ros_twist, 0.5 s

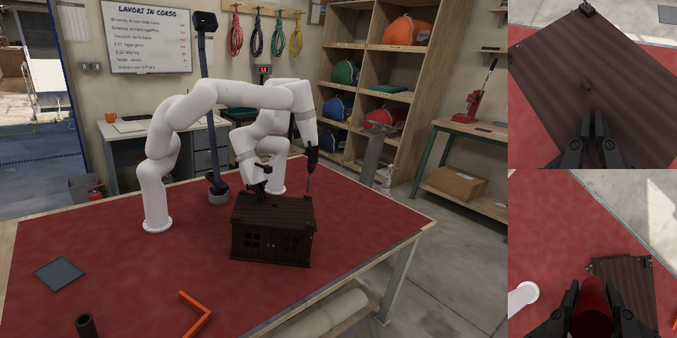R 431 192 375, 22 22 -95, 70 -72 0, 36. L 347 19 204, 58 10 -81, 17 -99 0, 7. Camera 1110 -556 762, -74 52 -42, 55 83 5

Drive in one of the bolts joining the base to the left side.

right_twist: {linear: {x: 0.000, y: 0.000, z: 0.000}, angular: {x: 0.00, y: 0.00, z: 0.00}}
right_gripper: {position: 0.027}
left_twist: {linear: {x: 0.000, y: 0.000, z: 0.000}, angular: {x: 0.00, y: 0.00, z: 0.00}}
left_gripper: {position: 0.009}
